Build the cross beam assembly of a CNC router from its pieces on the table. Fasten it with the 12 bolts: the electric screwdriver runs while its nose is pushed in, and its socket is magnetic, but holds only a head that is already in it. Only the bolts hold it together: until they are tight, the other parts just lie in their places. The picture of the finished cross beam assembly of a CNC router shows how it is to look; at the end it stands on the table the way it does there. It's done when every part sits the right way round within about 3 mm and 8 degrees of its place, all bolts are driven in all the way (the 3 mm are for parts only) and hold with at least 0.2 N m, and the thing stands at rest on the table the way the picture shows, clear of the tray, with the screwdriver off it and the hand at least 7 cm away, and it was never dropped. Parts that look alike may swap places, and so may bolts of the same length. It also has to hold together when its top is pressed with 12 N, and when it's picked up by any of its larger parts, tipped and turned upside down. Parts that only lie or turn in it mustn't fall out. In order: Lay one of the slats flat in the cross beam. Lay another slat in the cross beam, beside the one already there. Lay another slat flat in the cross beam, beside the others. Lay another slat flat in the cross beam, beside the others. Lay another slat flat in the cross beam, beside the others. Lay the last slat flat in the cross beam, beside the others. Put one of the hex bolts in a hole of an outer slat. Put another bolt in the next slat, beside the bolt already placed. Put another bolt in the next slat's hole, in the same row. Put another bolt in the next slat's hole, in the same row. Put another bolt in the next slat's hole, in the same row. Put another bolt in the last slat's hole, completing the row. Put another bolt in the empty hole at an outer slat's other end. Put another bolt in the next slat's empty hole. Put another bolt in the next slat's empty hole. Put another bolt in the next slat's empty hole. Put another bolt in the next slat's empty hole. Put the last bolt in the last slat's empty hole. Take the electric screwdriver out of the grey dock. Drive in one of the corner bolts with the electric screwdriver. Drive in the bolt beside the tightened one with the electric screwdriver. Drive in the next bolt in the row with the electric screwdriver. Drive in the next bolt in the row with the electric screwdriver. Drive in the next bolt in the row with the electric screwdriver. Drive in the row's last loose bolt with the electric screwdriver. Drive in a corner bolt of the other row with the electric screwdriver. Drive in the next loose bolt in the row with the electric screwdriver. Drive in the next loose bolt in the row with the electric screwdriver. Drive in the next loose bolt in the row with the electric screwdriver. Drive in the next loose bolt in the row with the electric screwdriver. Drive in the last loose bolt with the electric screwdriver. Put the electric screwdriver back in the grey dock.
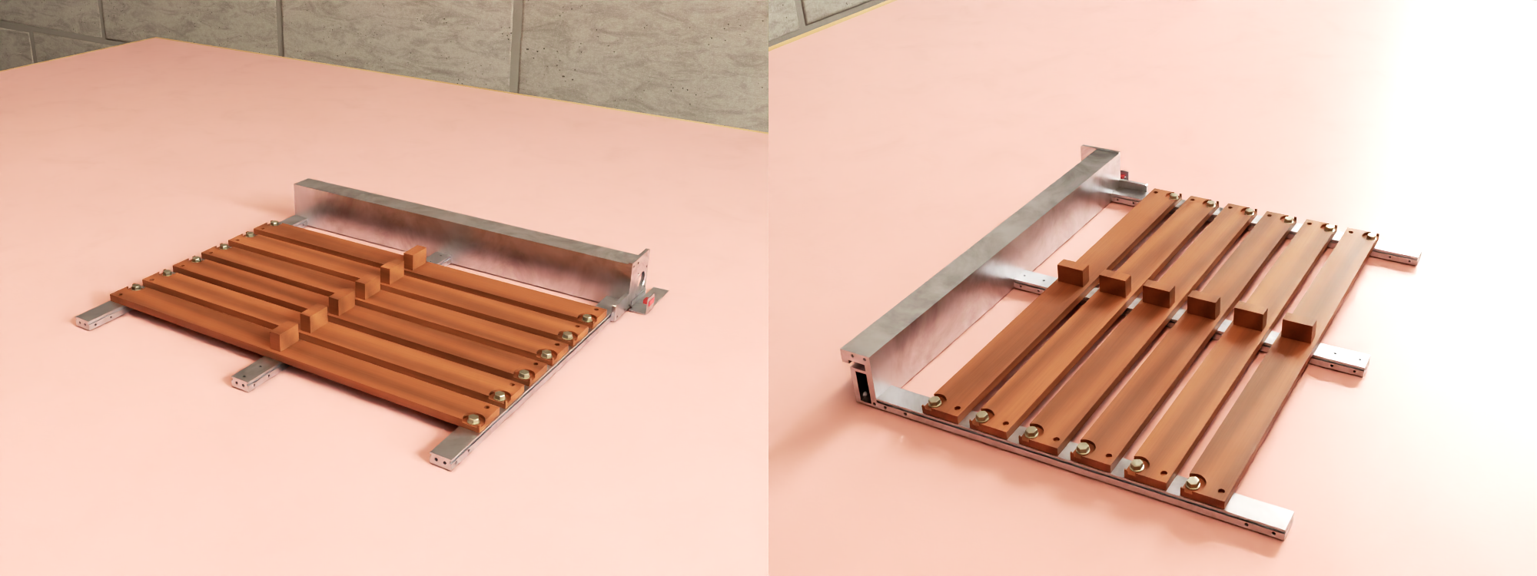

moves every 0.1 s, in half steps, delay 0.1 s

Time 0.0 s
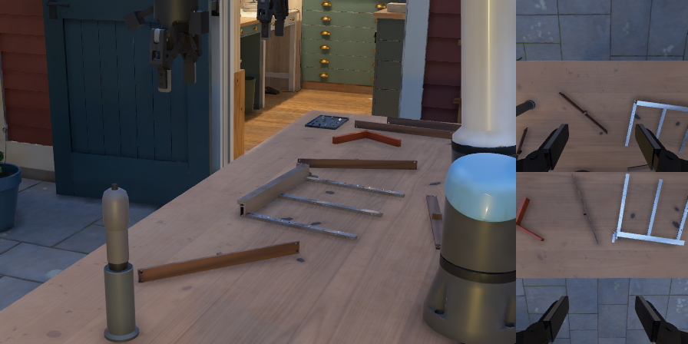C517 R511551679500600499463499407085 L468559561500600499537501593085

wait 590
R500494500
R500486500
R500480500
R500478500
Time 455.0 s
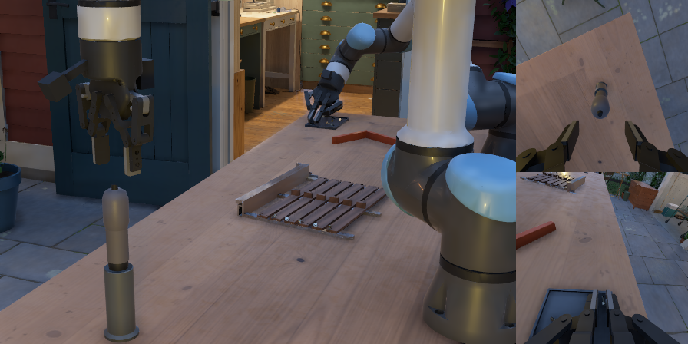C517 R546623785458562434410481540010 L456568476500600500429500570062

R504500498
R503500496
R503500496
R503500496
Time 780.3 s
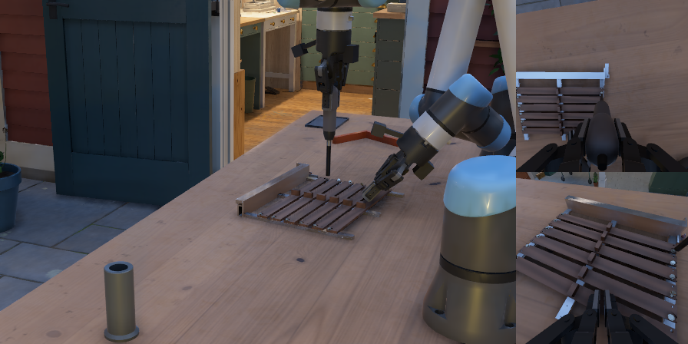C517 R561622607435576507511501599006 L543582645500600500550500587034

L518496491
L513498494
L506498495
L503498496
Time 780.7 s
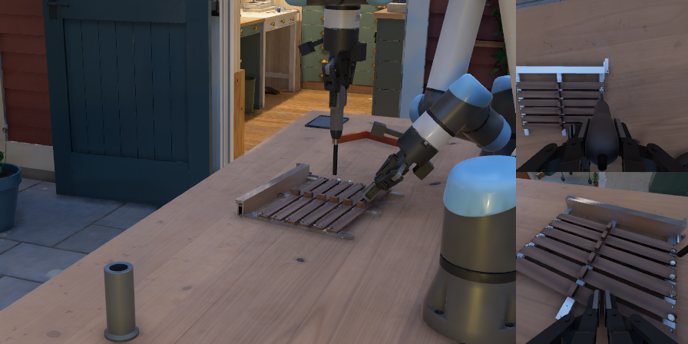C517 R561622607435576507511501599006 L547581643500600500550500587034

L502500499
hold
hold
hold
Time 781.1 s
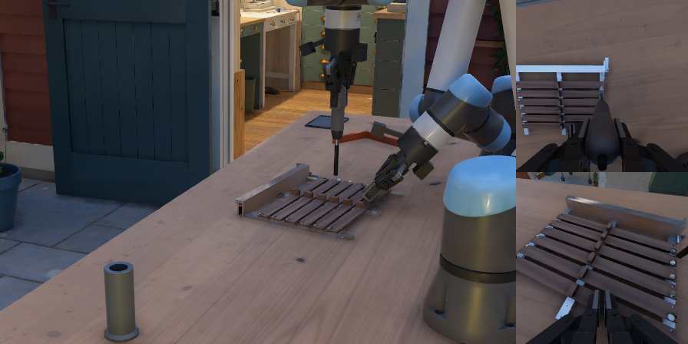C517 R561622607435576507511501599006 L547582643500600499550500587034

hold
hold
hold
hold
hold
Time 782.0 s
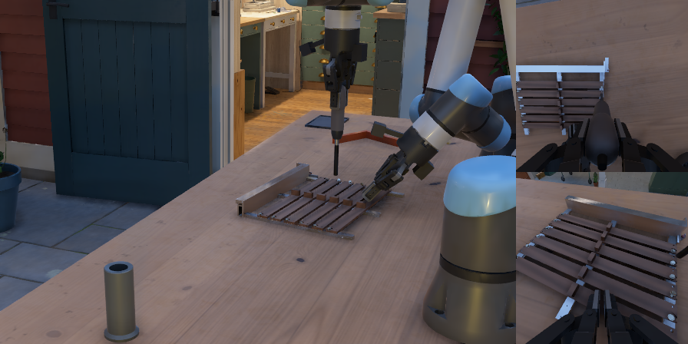C517 R561622607435576507511501599006 L547582643500600499550500587034

hold
hold
hold
hold
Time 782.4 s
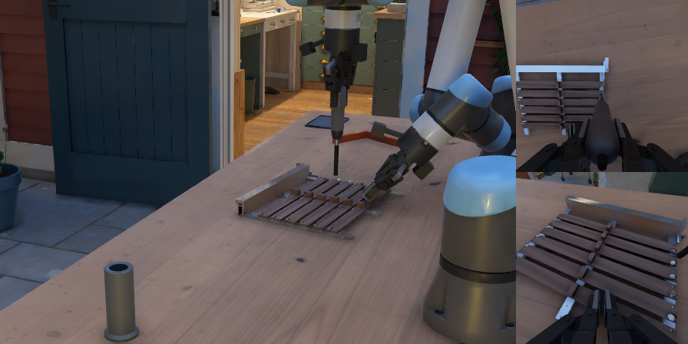C517 R561622607435576507511501599006 L547582643500600499550500587034

hold
hold
hold
hold
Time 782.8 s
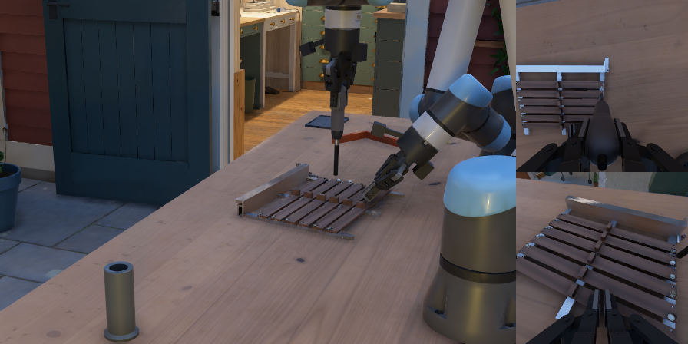C517 R561622607435576507511501599006 L547582643500600499550500587034

hold
hold
hold
hold
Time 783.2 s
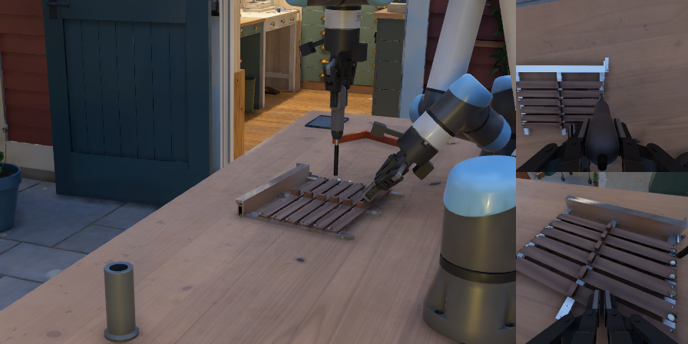C517 R561622607435576507511501599006 L547582643500600499550500587034

hold
hold
hold
hold
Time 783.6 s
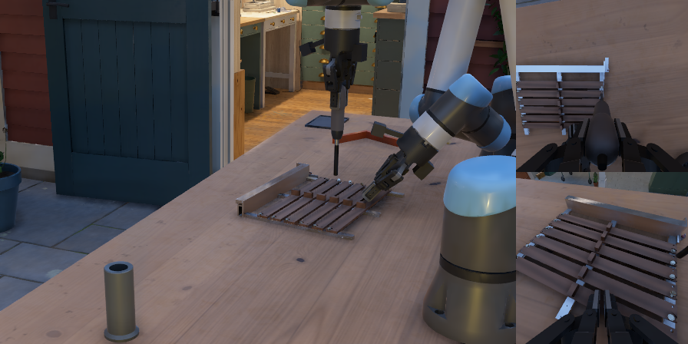C517 R561622607435576507511501599006 L547582643500600499550500587034

hold
hold
hold
hold
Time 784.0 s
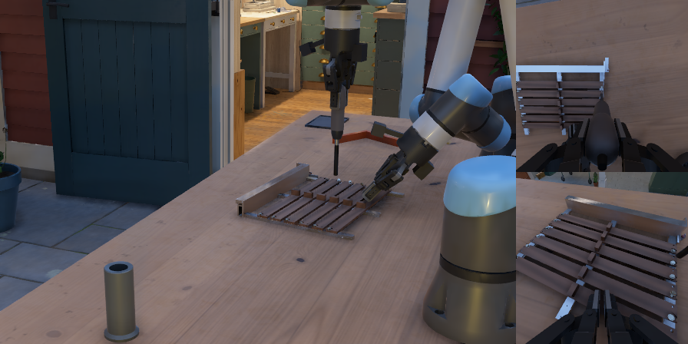C517 R561622607435576507511501599006 L547582643500600499550500587034

hold
hold
hold
hold
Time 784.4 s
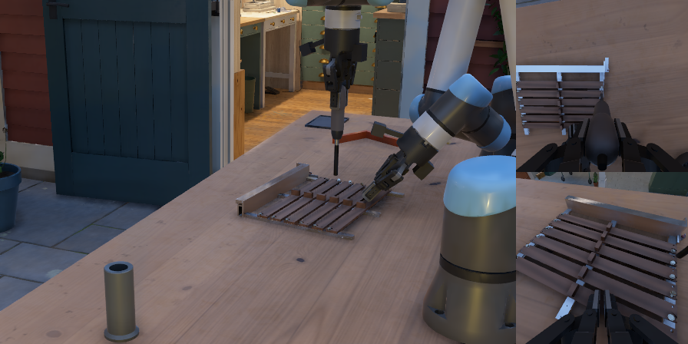C517 R561622607435576507511501599006 L547582643500600499550500587034

hold
hold
hold
hold
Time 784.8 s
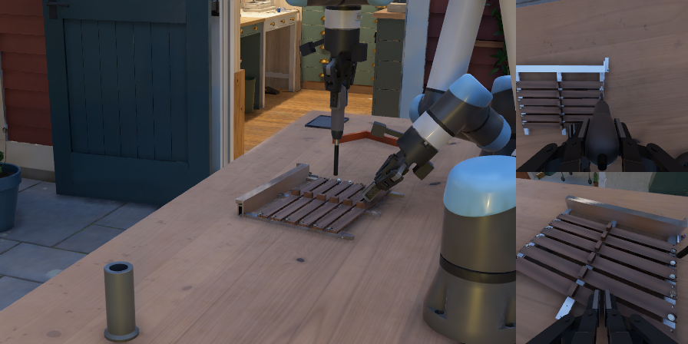C517 R561622607435576507511501599006 L547582643500600499550500587034

hold
hold
hold
hold
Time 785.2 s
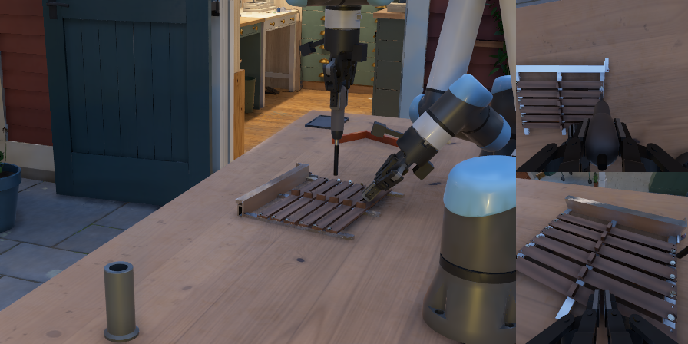C517 R561622607435576507511501599006 L547582643500600499550500587034

L501498497
L504500494
L506500493
L507502492
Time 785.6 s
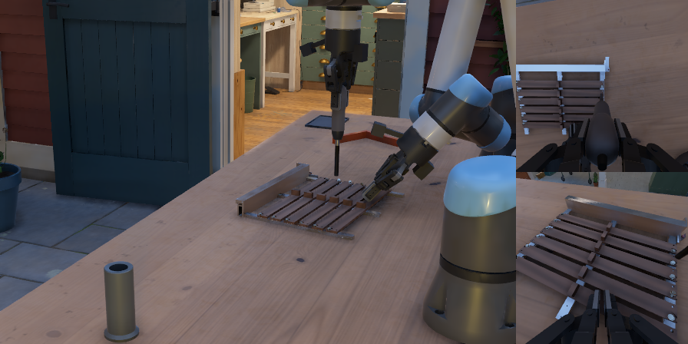C517 R561622607435576507511501599006 L547582642500600499550500587034

L506504493
L505504496
L501504497
L501504497
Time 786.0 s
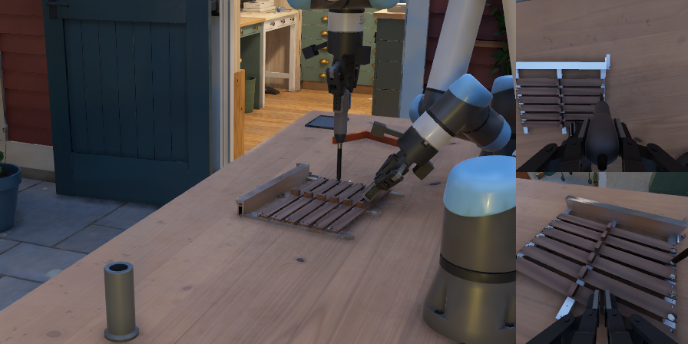C517 R561622607435576507511501599006 L549583641500600499550500587034

L502504499
L504500503
L504502505
L503500507
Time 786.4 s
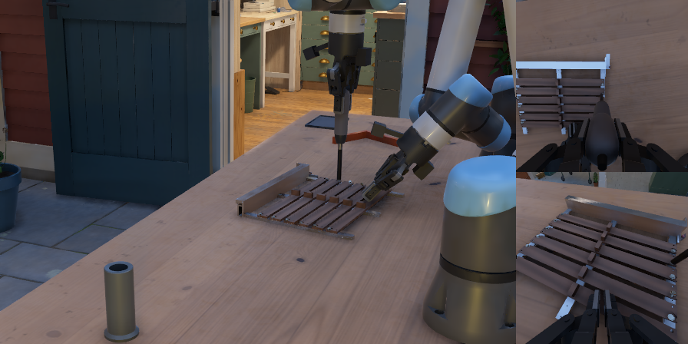C517 R561622607435576507511501599006 L549584641500600499550501587034

L502500508
L498500505
L495500503
L494500501
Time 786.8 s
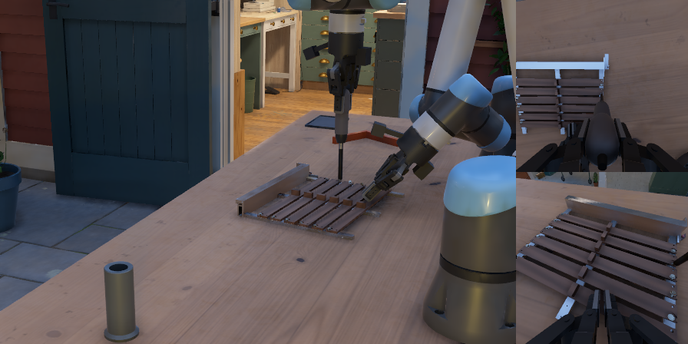C517 R561622607435576507511501599006 L549584642500600499550501587034

L495500498
L498500496
hold
hold
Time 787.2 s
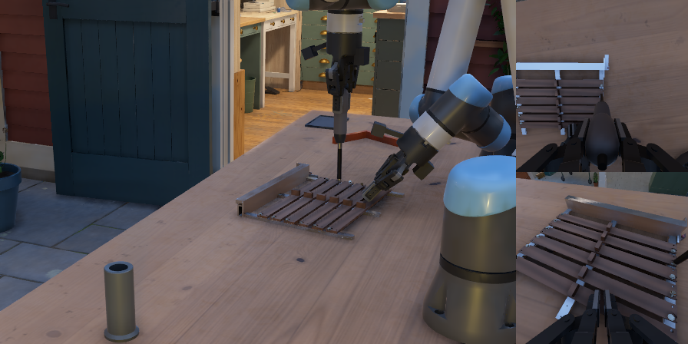C517 R561622607435576507511501599006 L548583642501600500550500587034

L500502500
hold
hold
hold
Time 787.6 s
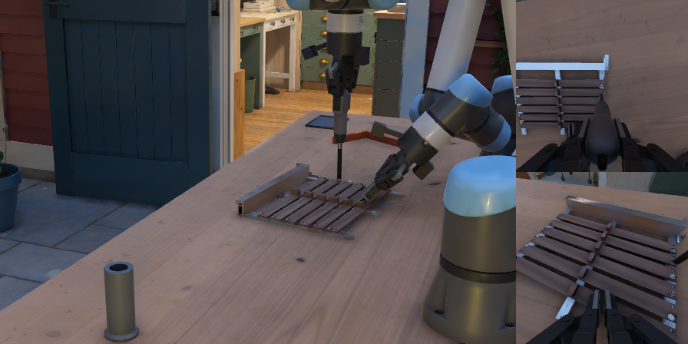C517 R561622607435576507511501599006 L548583642500600500550500587034

hold
hold
hold
hold
hold
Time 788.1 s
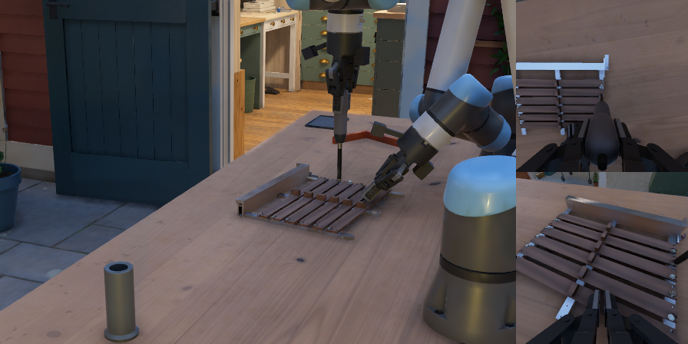C517 R561622607435576507511501599006 L548583642500600500550500587034

L502500499
hold
L500500504
L501500506
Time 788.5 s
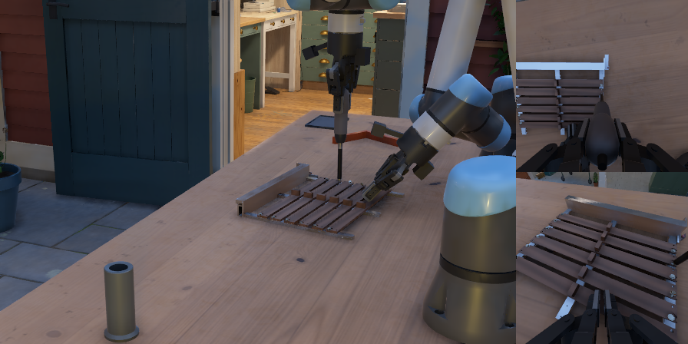C517 R561622607435576507511501599006 L549583642500600500550500587034

L506500504
L508500498
L506500493
L501500493
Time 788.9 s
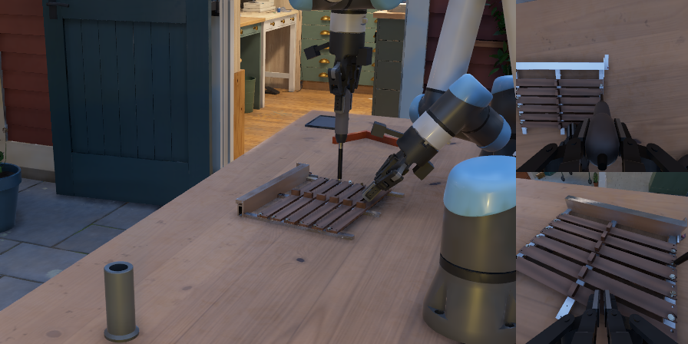C517 R561622607435576507511501599006 L549583642499600499550501587034

L497500493
L495500494
L492500497
L492500502
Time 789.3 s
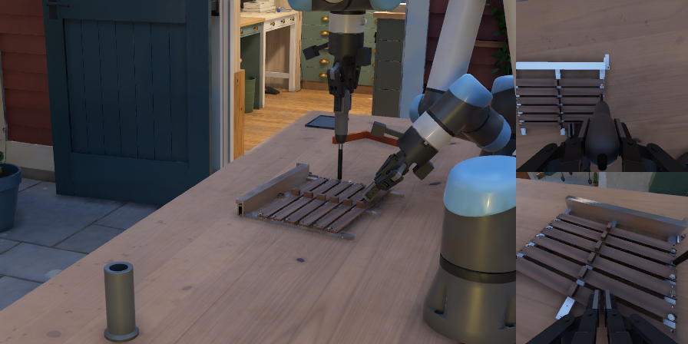C517 R561622607435576507511501599006 L549583641500600501550499587034

L494498507
L500498509
L503498507
L505500506
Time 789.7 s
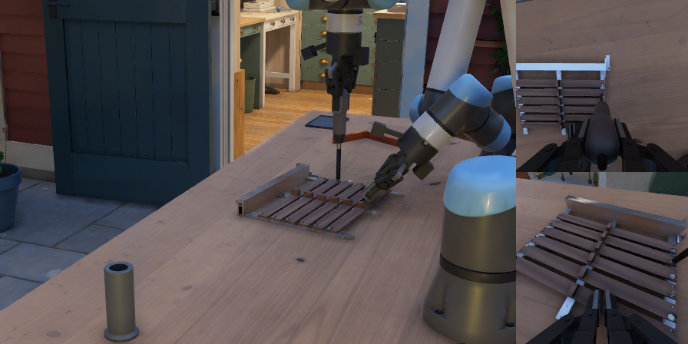C517 R561622607435576507511501599006 L548583642500600499550501587034

L505500502
L506502499
L503502496
hold
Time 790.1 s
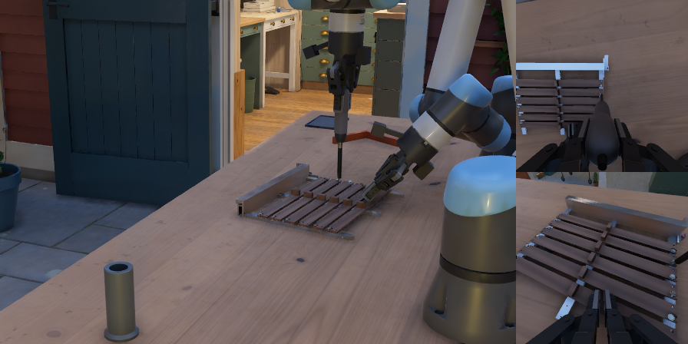C517 R561622607435576507511501599006 L549583642499600500550501587034

L499504498
L499504498
hold
hold
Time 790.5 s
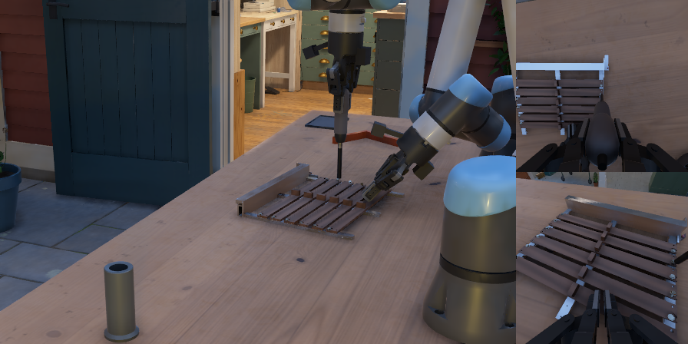C517 R561622607435576507511501599006 L549583642500600500550500587034

hold
hold
hold
hold
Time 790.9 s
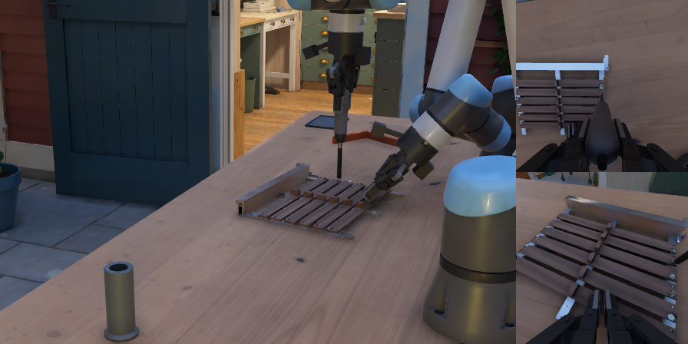C517 R561622607435576507511501599006 L549583642500600500550500587034

hold
L500502500
L499502503
L498502505
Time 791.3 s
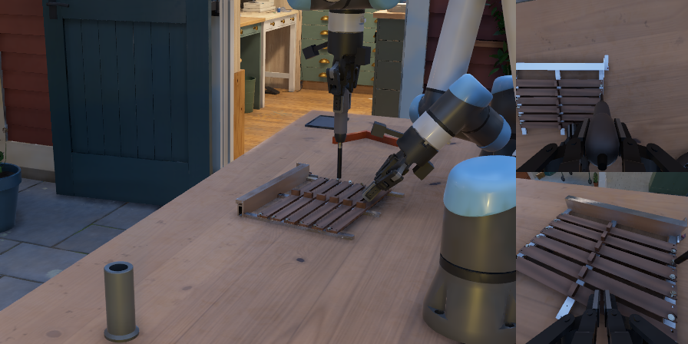C517 R561622607435576507511501599006 L549583642500600500550500587034

L495502503
L493502499
L495502494
L498502490
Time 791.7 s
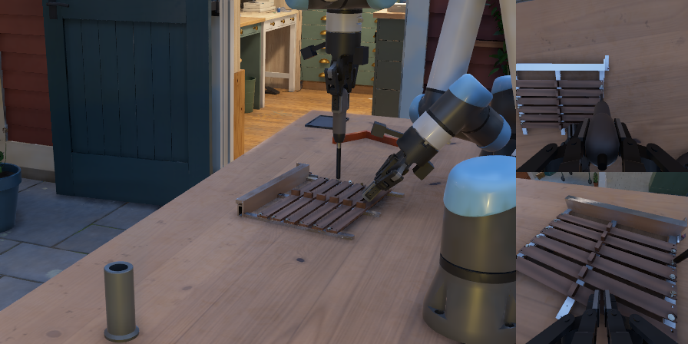C517 R561622607435576507511501599006 L548583642500600499550501587034

L502500490
L507500492
L512500497
L510502502
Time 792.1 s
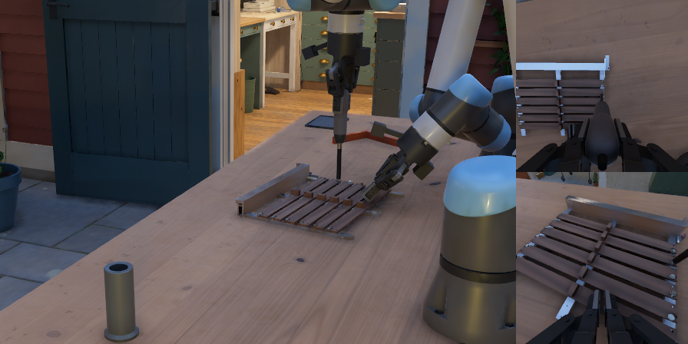C517 R561622607435576507511501599006 L549583641499600501550499587034

L507502506
L503504507
L499502507
L495502504
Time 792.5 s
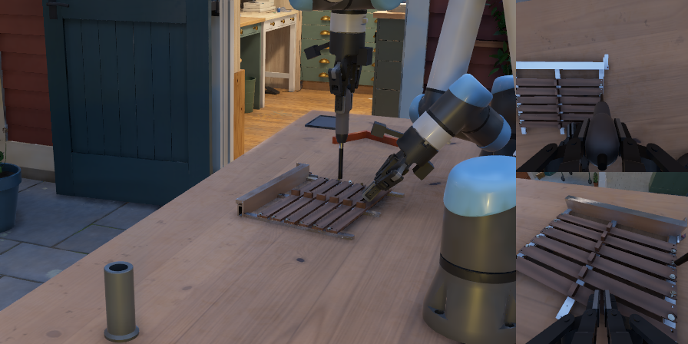C517 R561622607435576507511501599006 L549583642499600499550501587034

L494502501
L493502499
L496502497
L501502497
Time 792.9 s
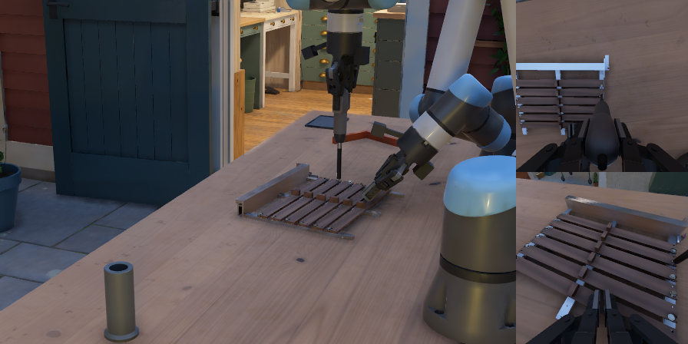C517 R561622607435576507511501599006 L548583642500600499550500587034

hold
L504502500
hold
L502502499
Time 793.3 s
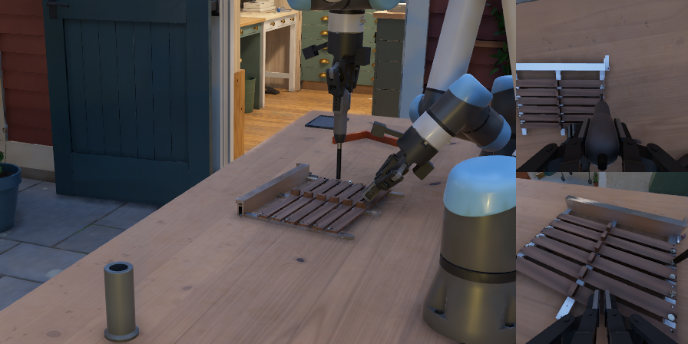C517 R561622607435576507511501599006 L549583642499600500550501587034

hold
hold
hold
hold
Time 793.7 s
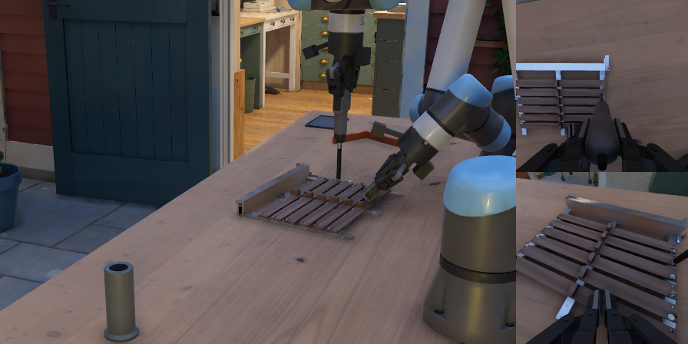C517 R561622607435576507511501599006 L549583642499600500550501587034

hold
hold
L498500501
L497500504
L498500505
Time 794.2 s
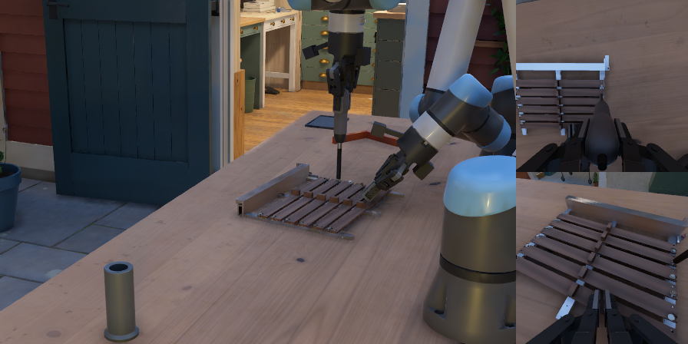C517 R561622607435576507511501599006 L548583642500600500550501587034

L503502507
L506500504
L511500499
L508500494
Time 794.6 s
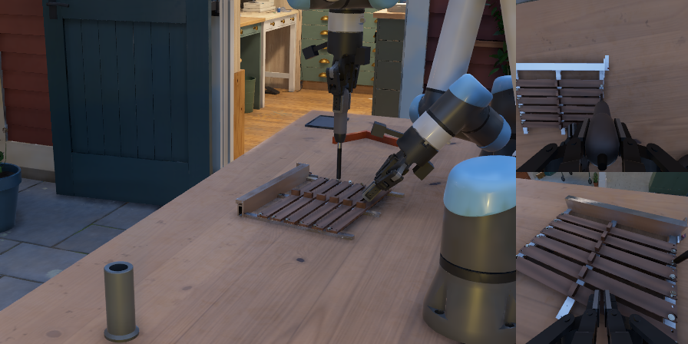C517 R561622607435576507511501599006 L549583642499600498550502587034

L503500492
L496500491
L492500493
L490500498
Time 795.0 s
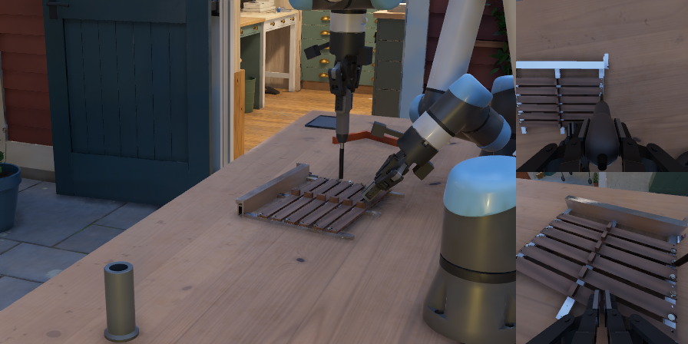C517 R561622607435576507511501599006 L549583641500600500550500587034

L490500502
L494500505
L499502507
L501502506
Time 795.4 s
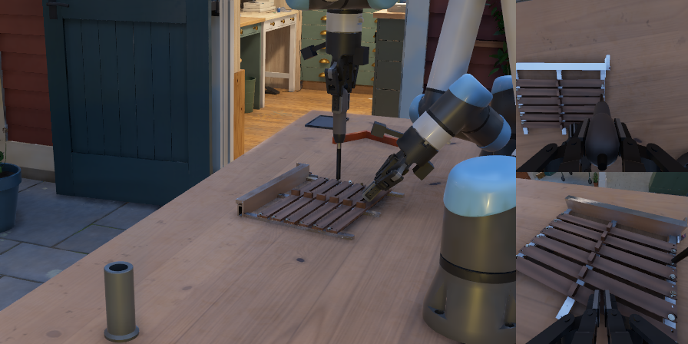C517 R561622607435576507511501599006 L548583641500600499550500587034

L504502505
L505500502
L504500500
hold
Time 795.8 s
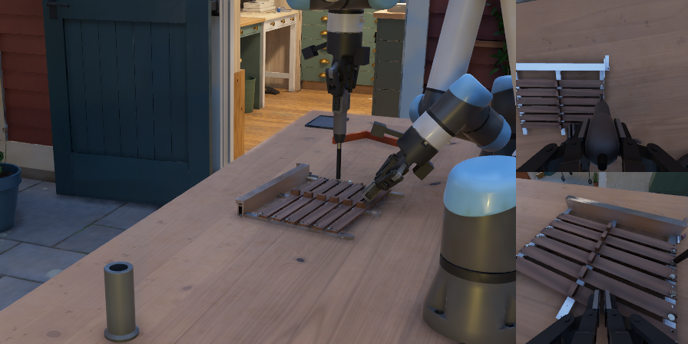C517 R561622607435576507511501599006 L548583642499600499550501587034

L499500498
hold
hold
hold
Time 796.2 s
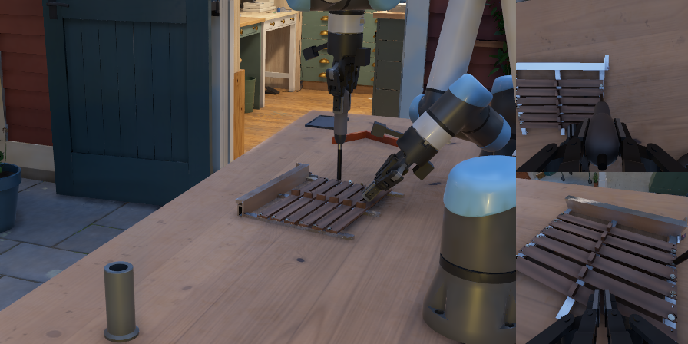C517 R561622607435576507511501599006 L549584642500600499550501587034

hold
hold
hold
hold
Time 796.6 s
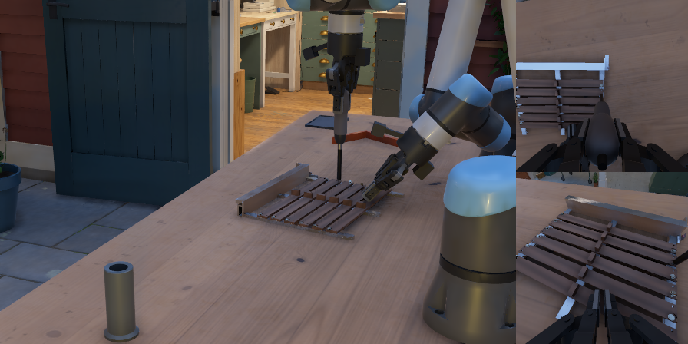C517 R561622607435576507511501599006 L549584642500600499550501587034

L501496497
hold
hold
L500500500
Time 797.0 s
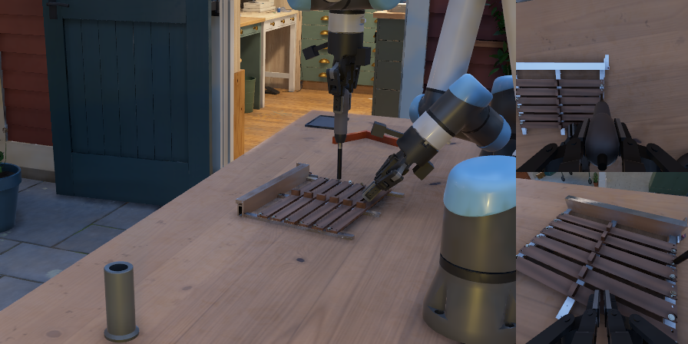C517 R561622607435576507511501599006 L549583641500600500550500587034

L499502498
hold
hold
hold
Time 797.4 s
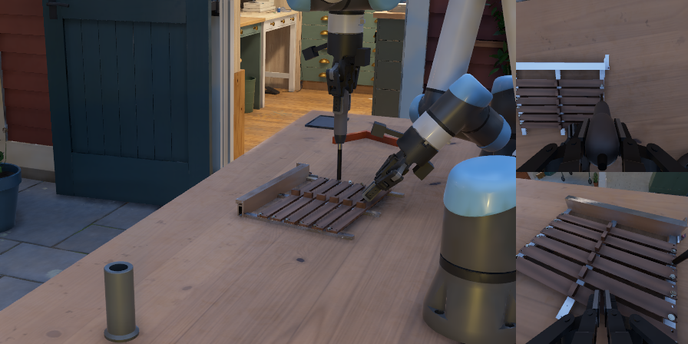C517 R561622607435576507511501599006 L549584641500600500550500587034

hold
hold
hold
hold
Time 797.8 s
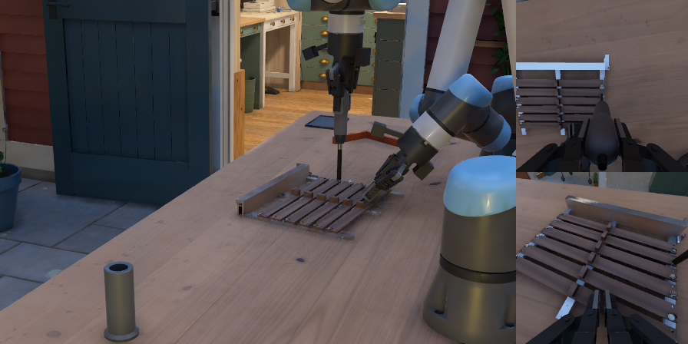C517 R561622607435576507511501599006 L549584641500600500550500587034

L502498499
hold
hold
hold
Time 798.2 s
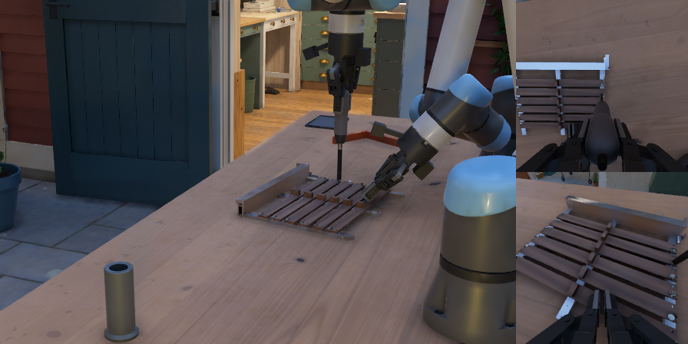C517 R561622607435576507511501599006 L549584641499600500550500587034

hold
L500500500
hold
hold
hold
